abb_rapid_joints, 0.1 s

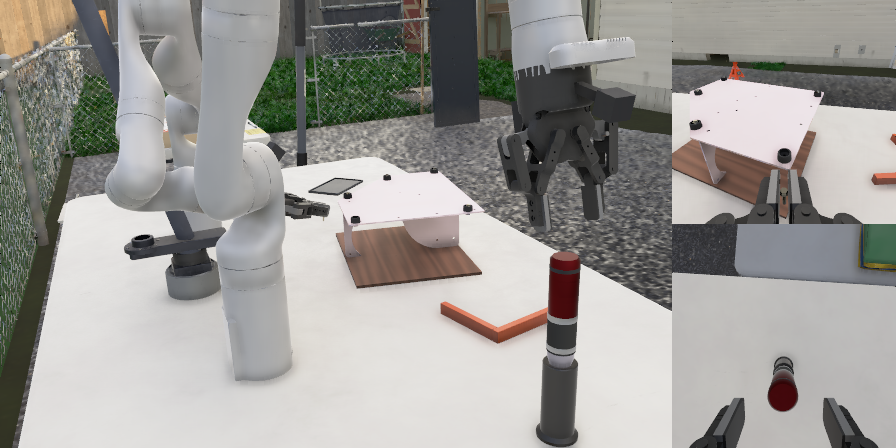R joints -57 12 -20 100 16 61 -56, 351 -638 286, 2 -22 -97, -100 -6 0, 60. L joints 101 57 -7 84 62 93 -147, 208 -146 171, 92 18 -34, 19 -98 0, 6. Camera -79 -1207 510, 28 91 -32, 95 -31 -6
T_ROB_R: MoveAbsJ [-56.5,12.0,-20.3,99.6,15.9,61.5,-56.0], vmax, fine, tool0;
T_ROB_R: g_MoveTo 60.4;
T_ROB_L: MoveAbsJ [100.6,56.9,-6.7,84.1,62.1,93.3,-147.2], vmax, fine, tool0;
T_ROB_L: g_MoveTo 6.0;

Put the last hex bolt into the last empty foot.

T_ROB_L: MoveAbsJ [100.3,56.8,-6.6,84.6,62.3,92.9,-147.4], vmax, fine, tool0;
T_ROB_L: g_MoveTo 5.1;
